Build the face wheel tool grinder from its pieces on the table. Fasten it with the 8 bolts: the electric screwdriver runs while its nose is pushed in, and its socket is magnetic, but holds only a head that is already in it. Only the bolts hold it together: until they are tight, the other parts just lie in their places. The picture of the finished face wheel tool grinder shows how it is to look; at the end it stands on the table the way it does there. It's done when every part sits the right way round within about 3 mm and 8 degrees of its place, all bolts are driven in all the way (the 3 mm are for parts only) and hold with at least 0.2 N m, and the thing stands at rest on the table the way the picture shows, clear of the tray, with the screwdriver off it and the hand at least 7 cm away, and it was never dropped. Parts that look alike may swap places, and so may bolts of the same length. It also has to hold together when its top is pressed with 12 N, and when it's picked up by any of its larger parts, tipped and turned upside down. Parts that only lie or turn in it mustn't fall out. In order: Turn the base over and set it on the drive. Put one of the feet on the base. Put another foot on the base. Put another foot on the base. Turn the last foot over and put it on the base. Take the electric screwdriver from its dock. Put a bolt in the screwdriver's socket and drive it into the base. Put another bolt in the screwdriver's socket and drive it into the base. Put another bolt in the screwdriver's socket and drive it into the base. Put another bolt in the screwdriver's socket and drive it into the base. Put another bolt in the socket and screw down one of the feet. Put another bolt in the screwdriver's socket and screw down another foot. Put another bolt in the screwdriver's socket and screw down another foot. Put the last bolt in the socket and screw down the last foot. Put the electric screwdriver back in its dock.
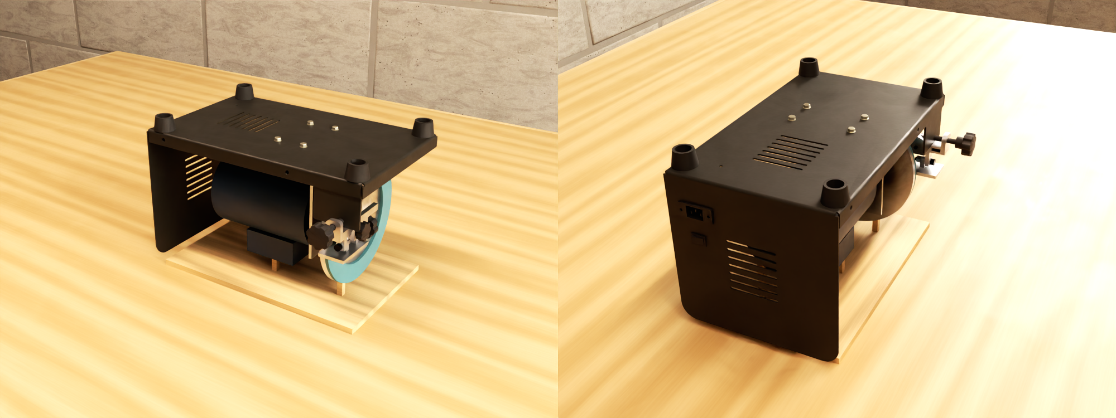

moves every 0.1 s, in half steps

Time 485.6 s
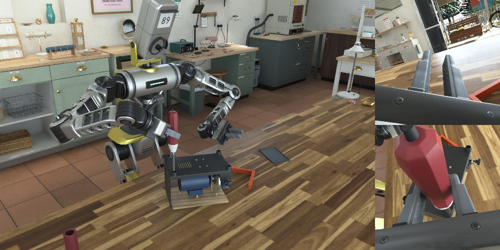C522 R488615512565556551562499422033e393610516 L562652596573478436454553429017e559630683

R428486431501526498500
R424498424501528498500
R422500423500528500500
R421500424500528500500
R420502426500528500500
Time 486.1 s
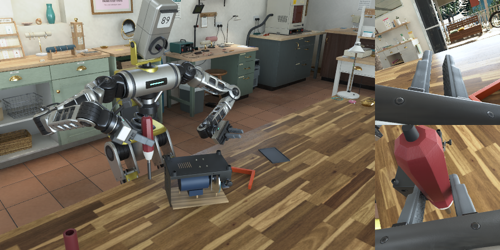C522 R468613492576556533540500408033e378606522 L562651596573478436454553429017e559630683

R419502427500526500500
R416504431500526500500
R415504432500526500500
R414502434500526500500
R414502434500526500500
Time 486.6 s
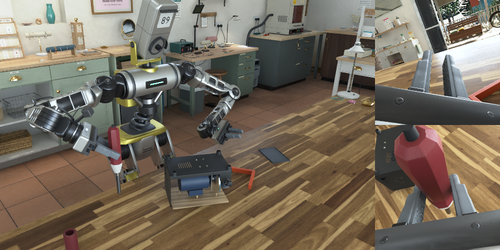C522 R445615473582556514517500401033e368601528 L562651596573478436454553429017e559630683

R411502435500524500500
R409504438500524500500
R409506438500526500500
R411508439499524502500
R426520449499520502500
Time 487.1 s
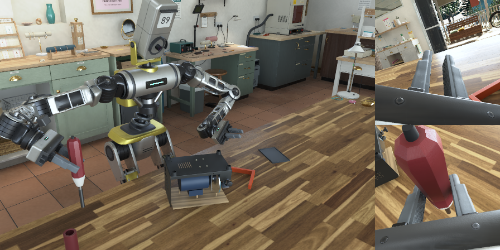C522 R421616456583556495494500400033e366600530 L562651596573478436454553429017e559630683

R447534464500514500500
R470542480500508500500
R490536493500504500500
R500522500
R499506502
